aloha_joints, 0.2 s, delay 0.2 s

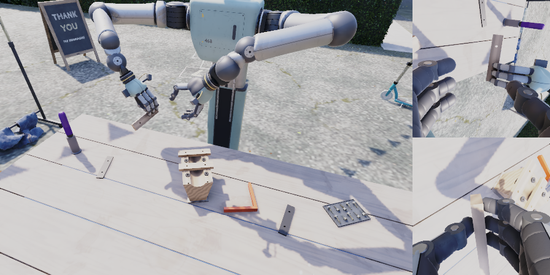R joints 94 71 -103 120 -56 18 70, 441 -212 250, 0 55 -84, 32 79 52, 5, tips 0 -14 144, 23 8 146, 0 9 146, -23 9 146. L joints 106 38 -109 108 -33 21 -98, 521 -33 356, 0 -71 -71, 0 -71 71, 58, tips 0 39 145, 23 -37 146, 0 -37 146, -23 -37 146. Torso joints 803. Base. Camera 1225 291 807, -75 -24 -61, -32 95 3
[1.854, 0.656, -1.897, 1.886, -0.569, 0.369, -1.710, 0.46, 0.000, 0.039, 0.145, 0.023, -0.037, 0.146, 0.000, -0.037, 0.146, -0.023, -0.037, 0.146, 1.638, 1.245, -1.795, 2.092, -0.971, 0.314, 1.224, 0.04, 0.000, -0.014, 0.144, 0.023, 0.008, 0.146, 0.000, 0.009, 0.146, -0.023, 0.009, 0.146, 0.803, 0.000, 0.000, 0.000]

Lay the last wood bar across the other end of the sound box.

[1.872, 0.658, -1.887, 1.889, -0.580, 0.382, -1.698, 0.45, 0.000, 0.038, 0.145, 0.023, -0.037, 0.147, 0.000, -0.037, 0.146, -0.023, -0.037, 0.146, 1.724, 1.132, -1.808, 2.138, -0.803, 0.369, 1.218, 0.00, 0.000, 0.014, 0.128, 0.023, -0.008, 0.139, 0.000, -0.009, 0.138, -0.023, -0.008, 0.137, 0.793, 0.000, 0.000, 0.000]
